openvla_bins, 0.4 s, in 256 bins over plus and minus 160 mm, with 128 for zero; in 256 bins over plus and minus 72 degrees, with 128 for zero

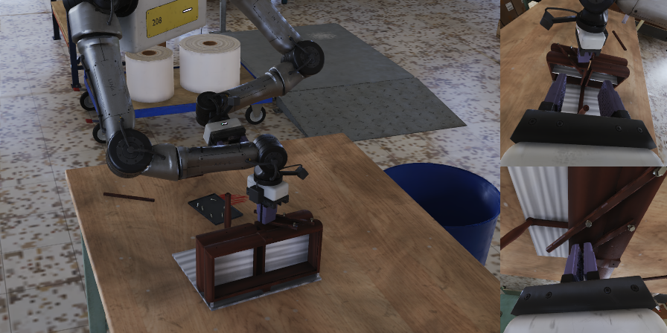R 41 122 1915, -2 88 47, 68 36 -64, 6. L -34 -32 2003, 44 71 -55, -88 21 -43, 54. Base. Camera 1174, 2 -89 -46

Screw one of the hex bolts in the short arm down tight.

128 128 129 129 48 85 57 128 128 128 128 128 128 147 128 128 128
